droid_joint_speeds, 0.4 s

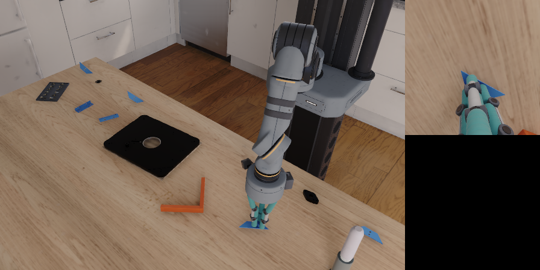R joints -23 1 47 106 -8 31 -99, 551 196 798, 0 0 -100, 92 38 0, 10. Torso joints 737. Base. Camera 1124 508 1651, -56 -52 -64, -68 74 0

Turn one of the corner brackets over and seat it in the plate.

[0.01, -0.01, -0.11, 0.01, -0.03, 0.12, -0.03, 0.94, 0.000, 0.000, 0.000, 0.000]
